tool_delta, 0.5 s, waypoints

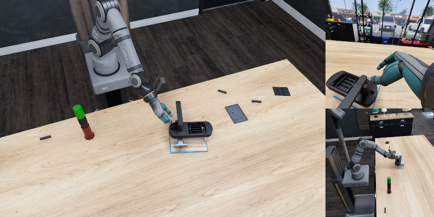R 38 851 616, 66 75 -4, 2 -7 -100, 13, tips 13 21 104, 13 57 106, 6 36 63. Base. Camera 1789, 0 79 62, 100 0 0

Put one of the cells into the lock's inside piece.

R448473502494553514499t500500500i500500499m500500500 B500501500
